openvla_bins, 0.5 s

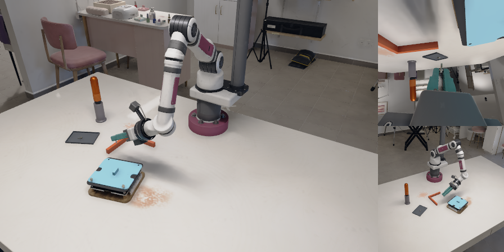R -252 39 1052, -74 18 65, -60 26 -76, 8. Camera 1455, 0 -85 -53

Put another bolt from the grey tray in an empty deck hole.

167 148 95 174 77 139 1
